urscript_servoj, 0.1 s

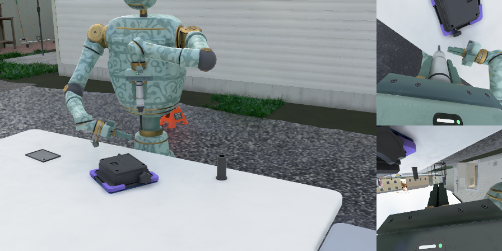R joints 33 19 -57 74 130 -75 100, 357 42 118, -31 89 -34, -92 -37 -13, 2. L joints 82 33 -79 123 125 -123 145, 357 104 306, 1 1 -100, 23 -97 0, 34. Torso joints 407. Base. Camera 2069 874 742, -91 -29 -29, -30 95 -1
servoj([0.5807, 0.3322, -0.9934, 1.2895, 2.2644, -1.3129, 1.7398]) # right
rq_move(251) # right
servoj([1.4252, 0.5735, -1.3814, 2.1489, 2.1890, -2.1536, 2.5301]) # left
rq_move(176) # left
set_torso([0.407])
set_base([0.000, 0.000, 0.0000])

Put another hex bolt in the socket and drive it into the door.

servoj([0.4827, 0.2918, -0.9340, 1.2739, 2.3018, -1.1880, 1.7268]) # right
rq_move(255) # right
servoj([1.4252, 0.5107, -1.4007, 2.1108, 2.1592, -2.1333, 2.5642]) # left
rq_move(255) # left
